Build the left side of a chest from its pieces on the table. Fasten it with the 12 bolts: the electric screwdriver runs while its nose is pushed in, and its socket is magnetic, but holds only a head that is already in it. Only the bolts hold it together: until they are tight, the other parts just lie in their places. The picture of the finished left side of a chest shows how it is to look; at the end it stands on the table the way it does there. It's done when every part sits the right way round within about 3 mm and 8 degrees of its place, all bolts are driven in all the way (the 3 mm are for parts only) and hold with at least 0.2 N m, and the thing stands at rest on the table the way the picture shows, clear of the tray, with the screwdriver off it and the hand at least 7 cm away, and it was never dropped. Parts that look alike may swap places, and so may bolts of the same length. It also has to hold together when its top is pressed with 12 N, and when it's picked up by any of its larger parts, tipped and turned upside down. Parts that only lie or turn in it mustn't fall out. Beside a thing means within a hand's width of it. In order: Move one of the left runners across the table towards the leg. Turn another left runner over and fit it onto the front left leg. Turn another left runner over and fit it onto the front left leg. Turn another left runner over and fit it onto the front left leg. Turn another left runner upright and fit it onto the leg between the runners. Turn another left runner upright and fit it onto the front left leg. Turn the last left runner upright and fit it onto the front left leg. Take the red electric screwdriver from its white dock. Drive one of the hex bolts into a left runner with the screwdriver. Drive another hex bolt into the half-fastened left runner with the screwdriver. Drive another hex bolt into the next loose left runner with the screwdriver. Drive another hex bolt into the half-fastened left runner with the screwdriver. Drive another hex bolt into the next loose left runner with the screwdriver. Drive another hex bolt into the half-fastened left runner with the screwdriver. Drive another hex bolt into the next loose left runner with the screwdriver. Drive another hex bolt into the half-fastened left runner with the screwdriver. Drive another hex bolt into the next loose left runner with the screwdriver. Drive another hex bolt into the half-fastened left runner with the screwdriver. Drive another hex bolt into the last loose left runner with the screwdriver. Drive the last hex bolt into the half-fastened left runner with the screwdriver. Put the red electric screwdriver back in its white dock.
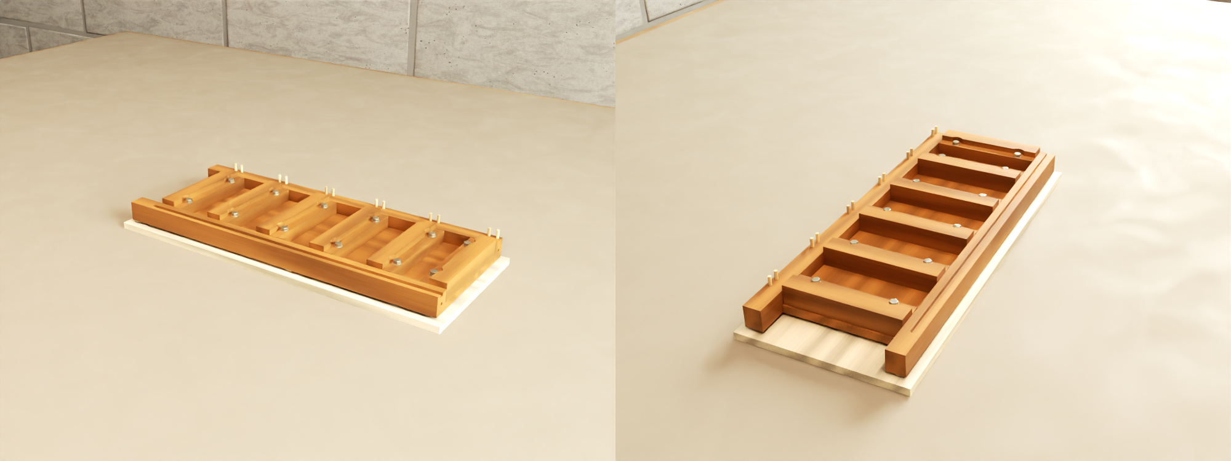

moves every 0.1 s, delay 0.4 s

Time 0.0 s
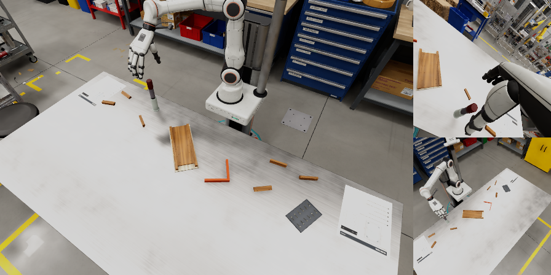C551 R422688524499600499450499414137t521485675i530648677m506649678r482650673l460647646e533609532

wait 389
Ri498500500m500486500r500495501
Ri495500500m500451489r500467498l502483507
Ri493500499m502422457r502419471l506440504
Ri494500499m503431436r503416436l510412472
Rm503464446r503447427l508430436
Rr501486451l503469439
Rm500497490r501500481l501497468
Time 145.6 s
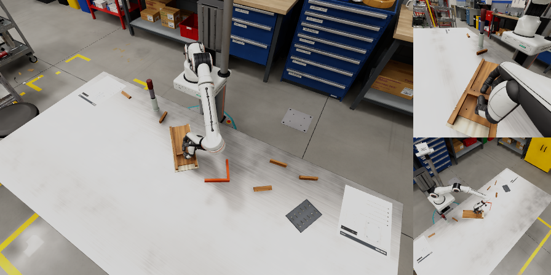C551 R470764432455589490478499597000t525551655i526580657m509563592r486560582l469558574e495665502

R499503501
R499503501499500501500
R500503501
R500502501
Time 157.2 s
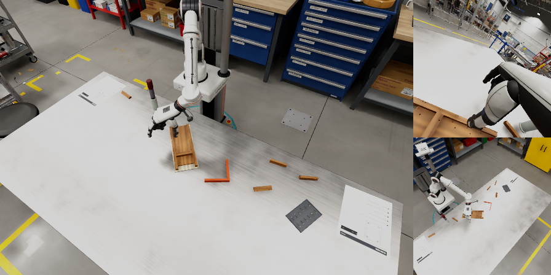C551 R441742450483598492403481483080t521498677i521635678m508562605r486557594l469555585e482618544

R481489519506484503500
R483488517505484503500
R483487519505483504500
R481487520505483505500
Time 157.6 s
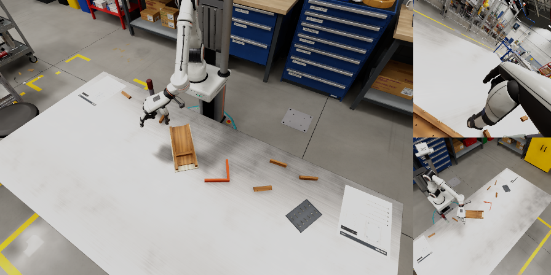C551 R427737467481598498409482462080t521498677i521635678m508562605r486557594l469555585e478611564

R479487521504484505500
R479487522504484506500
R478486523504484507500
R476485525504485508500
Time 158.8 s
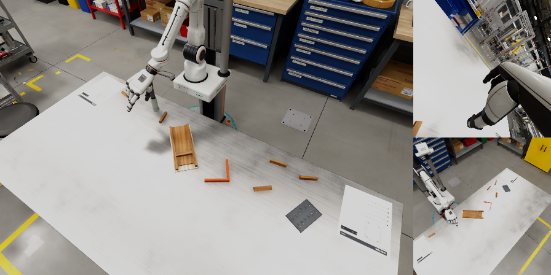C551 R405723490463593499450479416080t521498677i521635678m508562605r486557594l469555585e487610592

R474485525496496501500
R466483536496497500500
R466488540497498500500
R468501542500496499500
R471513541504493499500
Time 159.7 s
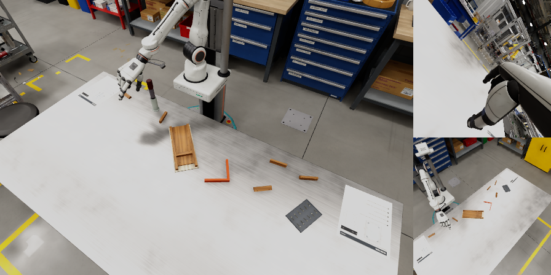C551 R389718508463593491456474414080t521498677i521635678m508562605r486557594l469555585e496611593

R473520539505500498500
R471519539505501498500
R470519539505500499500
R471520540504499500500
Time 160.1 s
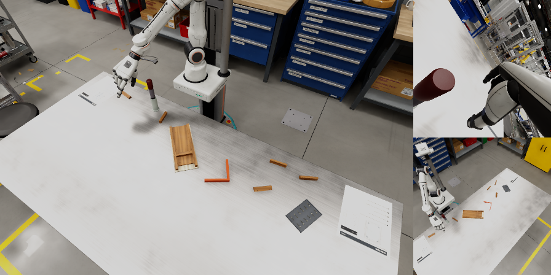C551 R378727526464593497466484407080t521498677i521635678m508562605r486557594l469555585e487609585

R470520540503498500500
R468519539503498500500
R469518537503496501500
R472516534503494502500
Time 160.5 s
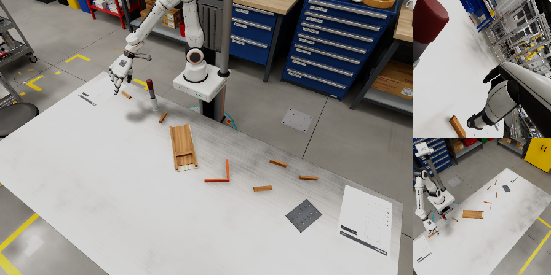C551 R365736544467594503466491406080t521498677i521635678m508562605r486557594l469555585e472610582

R481512524503490503500
R493509513503486504500
R502507503502483505500
R505506499502482504500
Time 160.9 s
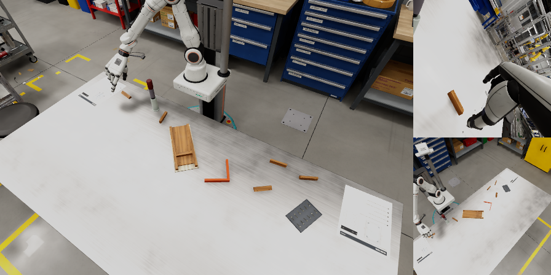C551 R352745562467594504471494404080t521498677i521635678m508562605r486557594l469555585e454613585

R506505497501482504500
R507505497501483504500
R508504497500483504500
R508504497500482503500
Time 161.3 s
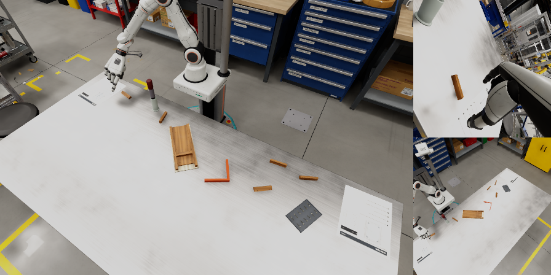C551 R347750568461592498496496400080t521498677i521635678m508562605r486557594l469555585e443618589

R508504498500482503500
R508505498499482504500
R509505498499482504500
R509505498499482504500
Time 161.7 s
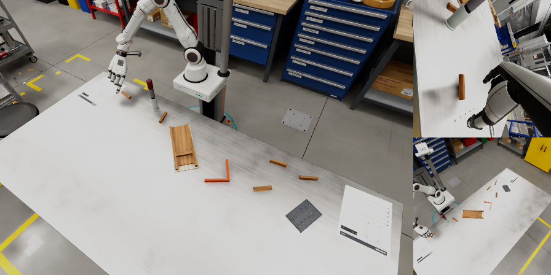C551 R349751567457590489520498402080t521498677i521635678m508562605r486557594l469555585e440620590

R508504499498483504500
R508505499498483503500
R507504499498484503500
R507505499498486502500
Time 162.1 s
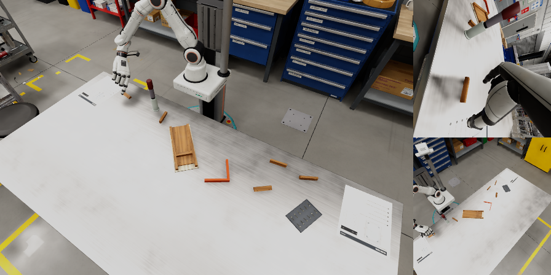C551 R352753565456587476546499411080t521498677i521635678m508562605r486557594l469555585e435622592

R506504500498490501500
R505504500498493501500
R503503500499496501500
R502504500500498499500
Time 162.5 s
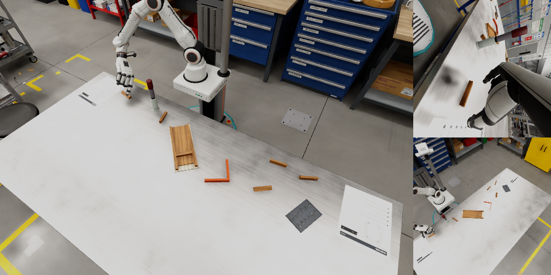C551 R355755564459583463568500426080t521498677i521635678m508562605r486557594l469555585e430626593

R502503500
hold
hold
hold
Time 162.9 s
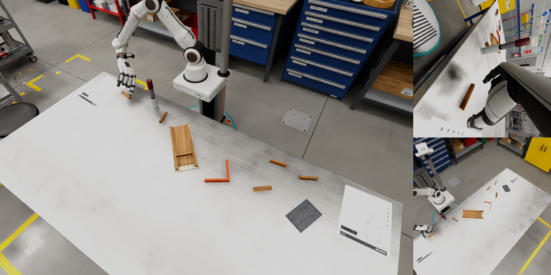C551 R357757563463581455576500435080t521498677i521635678m508562605r486557594l469555585e426629594

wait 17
R501503500
R501508500
R501513500
R501515500
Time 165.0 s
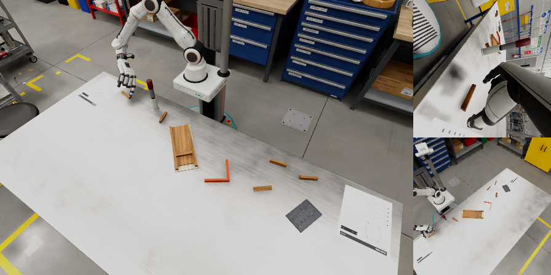C551 R358758563463582455577499436080t521498677i521635678m508562605r486557594l469555585e426629594

R501514500
R501511499
R501507499
R501504499
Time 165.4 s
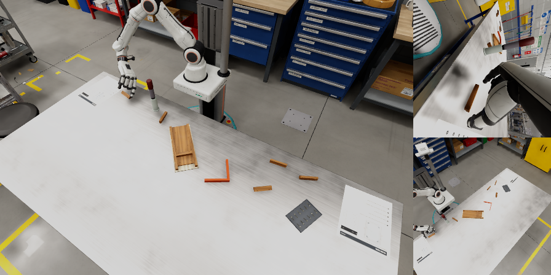C551 R358763563464582455577499436080t521498677i521635678m508562605r486557594l469555585e424631595

R501502500
R501501500
hold
hold
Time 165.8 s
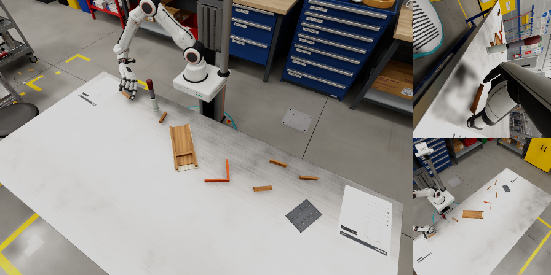C551 R358767563463582455577499436080t521498677i521635678m508562605r486557594l469555585e421633595

hold
Rt500502500i500497500
Rt500508500i500491500
Rt500511500i500488500
Rt500510500i500488500
Rt500510500i500488500
Rt500510500i500489498
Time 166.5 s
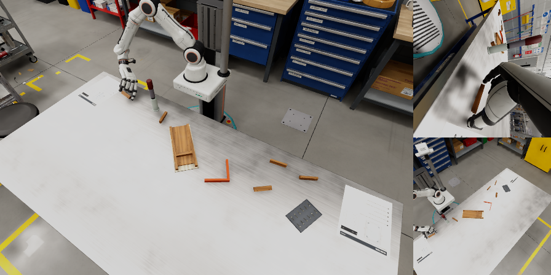C551 R358768563463582455577499436079t521498677i521635678m508562605r486557594l469555585e421633595

Rt500498500i500499500
Rt500504500i500495500m500500498r500500499l501500498
Rt501510500i501490501m501500495r500500496l501501496
Rt501515500i501486500
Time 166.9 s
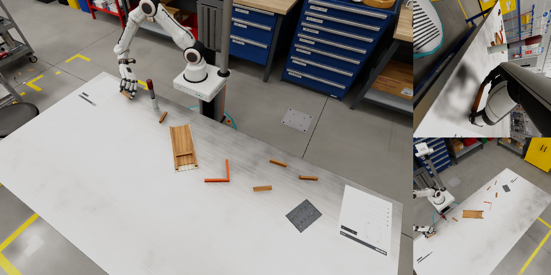C551 R358768563463582455577499436060t521510677i521620678m508562605r486557594l469555585e421633595

Rm500500495r500500496l501501496
Rt501517499i501485499m500500496r500500496l501501496
Rm500500496r500500496
Rm500500496r500501496l500501497
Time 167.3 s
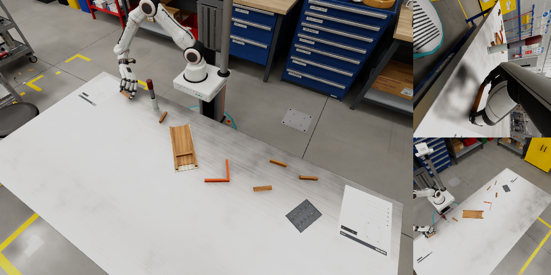C551 R358768563463582455577499436059t521510677i521618678m509562603r486557592l470555583e421633595

Rm500500496r500501496l500501497
Rm500500496r500501496l500501497
Rm500500496r500501496l500501497
Rm500501496l500501497
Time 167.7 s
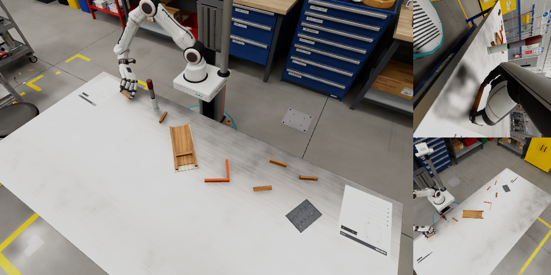C551 R358768563463582455577499436058t521511677i521618678m509562597r486557587l470557578e421633595

Rr499502498
Rm500502498r499502498
Rt501515500
R501496499r500502499
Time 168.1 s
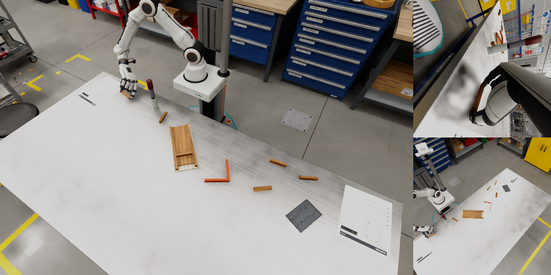C551 R358768563463582455577499436058t521511677i521618678m509562592r486558582l470558575e421633595

R501488499501500499500
R500484499503500498500t501516499
R499486498507500495500
R498491497510500492500
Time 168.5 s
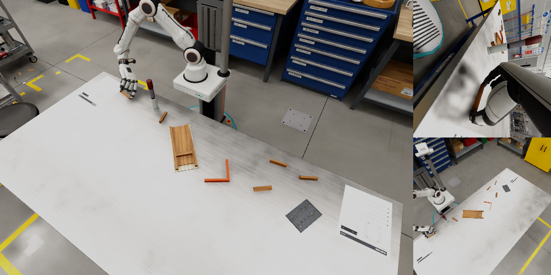C551 R358768563463582455577499436059t521511677i521618678m509564589r486560580l469559572e421633595

R497495496512500490500
R497497496513500489500
R497498496513500489500
R497498495514500489500
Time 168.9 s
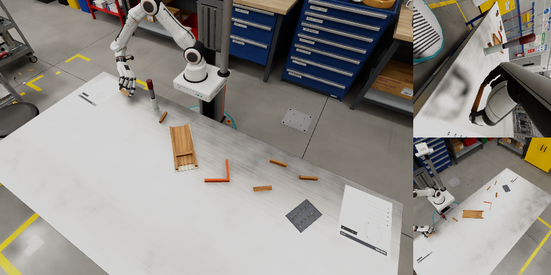C551 R358762563468587462577500436059t521511677i521618678m509564589r486561580l469559572e424631593

R497498495514500489500
R497498495514500489500
R497499496514500489500
R497499496514500489500
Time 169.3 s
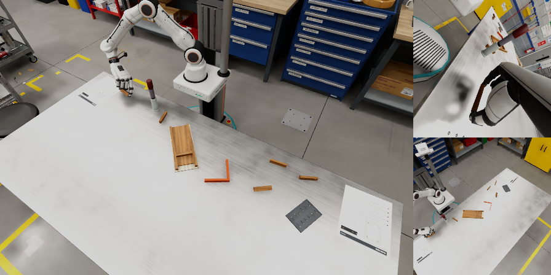C551 R357762563484597479576499436059t521511677i521618678m509564589r486561580l469559572e421632588

R498499496513501489500
R498500496513500489500
R498501496513500489500
R498502496512500490500
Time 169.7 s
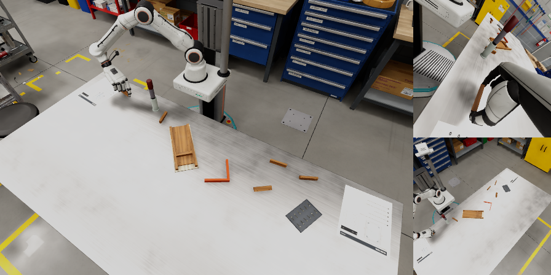C551 R357761562502600500576499435059t521511677i521618678m509564589r486561580l469559572e415638582

R499504497510500492500
R500507498507500494500
R500510499504500496500
R500510500502500499500
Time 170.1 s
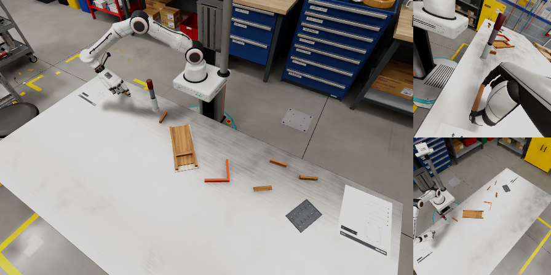C551 R356761562521595522576498435059t521511677i521618678m509564589r486561580l469559572e405652574

R501508500501500500500
R501504500
R501501500
hold
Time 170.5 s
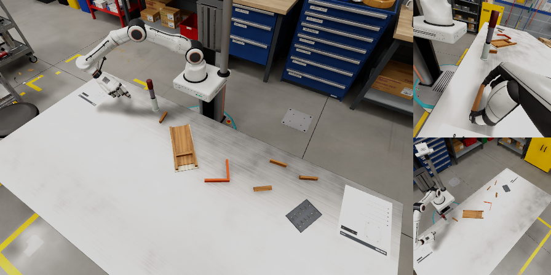C551 R356765562527592529576498435059t521511677i521618678m509564589r486561580l469559572e402658572

hold
hold
hold
hold
hold
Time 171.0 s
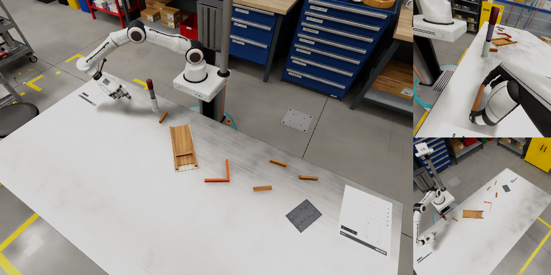C551 R356766562527592529576498435059t521511677i521618678m509564589r486561580l469559572e401660572

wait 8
Rt500509500i501492500
Rt500501500i500499500
Rt500499500i500501500
Rt500498500i500501500
Rt500498500i500502500
Rt500498500i500502500
Rt500493500i500509500m500499505r500499502l501498503
Rt500489500i500513500m500499508r500499505l501497508
Rt500492500m500499508r500498505l500499506
Rm500500509r500497509l500499504
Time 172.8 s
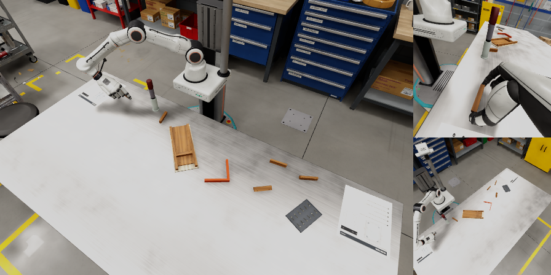C551 R356766562527592529576498435063t521508677i521620678m509564589r486561580l469559572e401660572

Rm500499508r500498507l500500502
Rm500499507r499501505l500500502
Rr500500503l500500502
Rr500500503l501500502
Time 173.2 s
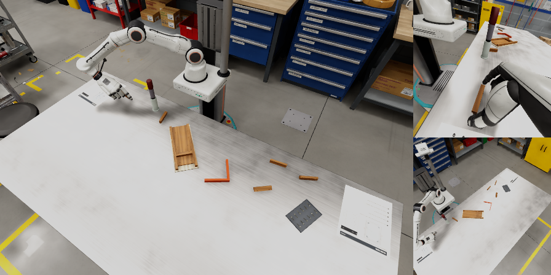C551 R356766562527592529576498435078t521499677i521633678m509563596r486560584l470556578e401660572

Rr500499502l501500502
Rl501500502
Rl500500502
Rl500499502
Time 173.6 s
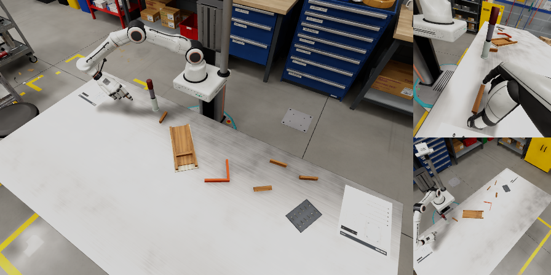C551 R356766562527592529576498435078t521498677i521634678m509562605r486558592l469556581e401660572

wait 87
R501497500
R502489501499500501500
R503482502497500503500t500499500i500501500
R503485503493500507500
R504493503489500509500i500501500
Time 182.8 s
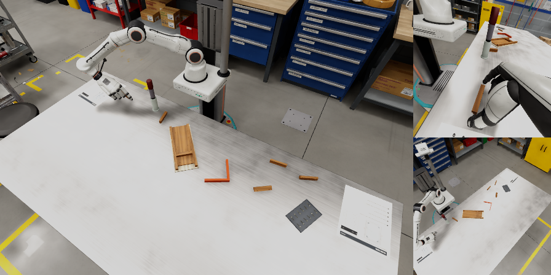C551 R356766562527592529576498435078t521498677i521634678m509562605r486557593l469555585e401660572

R504500504486500511500
R504503504485500512500
R505503504485500512500
R505502504486500512500
